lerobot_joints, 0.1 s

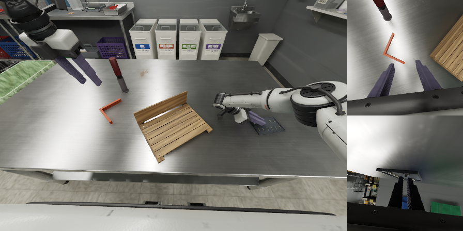R joints 83 19 -130 58 66 -102 -35, 515 -441 25, -13 -90 -42, 99 -14 0, 11. L joints 102 59 -81 94 93 -98 26, 514 329 255, 20 -4 -98, -17 -98 1, 56. Torso joints 308. Base. Head 2 51. Camera 146 2 511, 63 2 -78, 3 -100 0
{"right_j1.pos": 82.6, "right_j2.pos": 19.1, "right_j3.pos": -130.4, "right_j4.pos": 58.3, "right_j5.pos": 66.2, "right_j6.pos": -102.0, "right_j7.pos": -35.3, "right_grip.pos": 9, "left_j1.pos": 101.8, "left_j2.pos": 58.7, "left_j3.pos": -81.2, "left_j4.pos": 94.1, "left_j5.pos": 92.6, "left_j6.pos": -97.5, "left_j7.pos": 26.0, "left_grip.pos": 44, "t1.pos": 307.6, "forward.pos": 0.0, "left.pos": 0.0, "turn_left.pos": 0.0, "pan.pos": 1.7, "tilt.pos": 50.9}

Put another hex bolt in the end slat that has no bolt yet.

{"right_j1.pos": 81.6, "right_j2.pos": 18.7, "right_j3.pos": -130.4, "right_j4.pos": 57.1, "right_j5.pos": 65.9, "right_j6.pos": -101.5, "right_j7.pos": -35.4, "right_grip.pos": 9, "left_j1.pos": 101.8, "left_j2.pos": 58.7, "left_j3.pos": -81.2, "left_j4.pos": 94.2, "left_j5.pos": 92.6, "left_j6.pos": -97.5, "left_j7.pos": 26.1, "left_grip.pos": 44, "t1.pos": 307.7, "forward.pos": 0.0, "left.pos": 0.0, "turn_left.pos": 0.0, "pan.pos": 1.6, "tilt.pos": 50.9}
